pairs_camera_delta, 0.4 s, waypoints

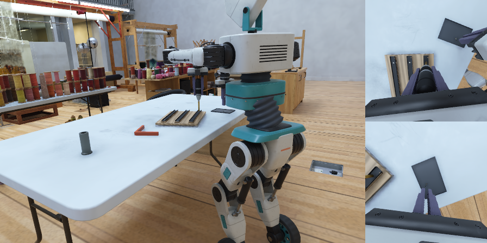R 292 -124 1704, 5 96 27, 90 -16 40, 9. L 105 -185 1624, 5 96 26, 99 -1 -13, 37. Base. Camera 409, -5 -96 -26

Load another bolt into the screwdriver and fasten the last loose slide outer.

R: position x=-1 y=+0 z=+0 rotation rx=-0.2 ry=-0.2 rz=+0.1 grip=+1 | L: position x=+0 y=+4 z=+1 rotation rx=-0.1 ry=-0.4 rz=-0.2 grip=-27 | base forward=+0 left=+0 turn_left=+0.0
